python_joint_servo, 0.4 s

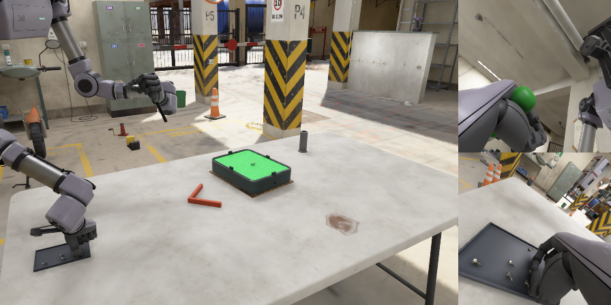R joints -4 14 62 52 -77 -124, 231 -297 0, 0 0 -100, -21 98 0, 0, tips 15 40 107, 21 51 109, 5 44 65, -12 42 58, -27 39 53. L joints 12 -1 78 126 -104 -26, 361 16 457, -72 -67 17, -54 39 -74, 0, tips 15 -22 123, 19 -28 114, 5 -43 76, -11 -39 75, -27 -36 73. Torso joints 683. Base. Camera 659 -1131 641, 3 93 -37, 100 -3 -1
right.servo_j([-0.072, 0.248, 1.085, 0.911, -1.335, -2.167])
right.gripper.move(0.000)
right.move_thumb(0.015, 0.040, 0.107)
right.move_index(0.021, 0.051, 0.109)
right.move_middle(0.005, 0.044, 0.065)
right.move_ring(-0.012, 0.042, 0.058)
right.move_little(-0.027, 0.039, 0.053)
left.servo_j([0.213, -0.018, 1.361, 2.204, -1.819, -0.458])
left.gripper.move(0.000)
left.move_thumb(0.015, -0.022, 0.123)
left.move_index(0.019, -0.028, 0.114)
left.move_middle(0.005, -0.043, 0.076)
left.move_ring(-0.011, -0.039, 0.075)
left.move_little(-0.027, -0.036, 0.073)
torso.move(0.683)
base.move(0.000, 0.000, 0.000)

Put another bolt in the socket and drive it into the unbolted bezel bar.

right.servo_j([-0.106, 0.258, 1.168, 0.914, -1.363, -2.125])
right.move_thumb(0.016, 0.042, 0.107)
right.move_index(0.021, 0.047, 0.107)
left.servo_j([0.213, -0.017, 1.364, 2.201, -1.820, -0.459])
left.move_thumb(0.020, -0.040, 0.120)
left.move_index(0.018, -0.013, 0.101)
left.move_middle(0.005, -0.042, 0.073)
left.move_ring(-0.011, -0.041, 0.066)
left.move_little(-0.027, -0.037, 0.059)
